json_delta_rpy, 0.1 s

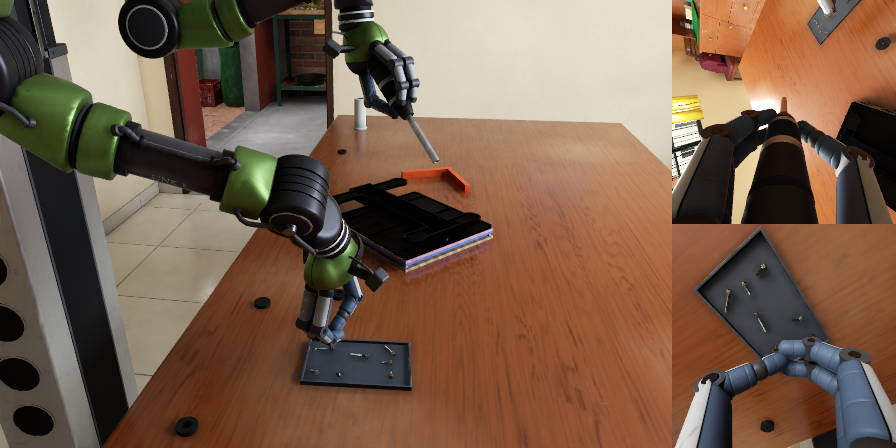R 357 -148 42, -1 -6 -100, -58 -82 5, 0, tips 0 -4 128, 12 4 130, -12 5 130. L 461 110 306, 47 -58 -67, -43 51 -75, 20, tips 0 20 144, 12 -16 146, -12 -17 145. Base. Camera 378 -781 511, -2 90 -42, 100 2 -2

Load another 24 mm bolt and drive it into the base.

{"right": {"position": {"x": 8.2, "y": 5.8, "z": 5.7}, "rotation": {"roll": 0.2, "pitch": -2.4, "yaw": 5.3}}, "left": {"grip": 0.04}}
